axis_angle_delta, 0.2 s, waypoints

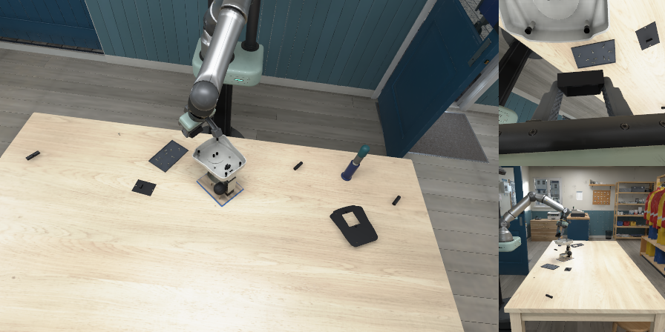R 573 -10 1047, -27 -25 -93, 78 -62 -6, 49. Base. Camera 1219 159 1788, -57 4 -82, -7 99 9

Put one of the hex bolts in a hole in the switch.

position: 1.2 4.3 0.6; rotation: -0.81 0.58 -0.09 8.6; gripper: 4.0
base: 0.0 0.0 0.0
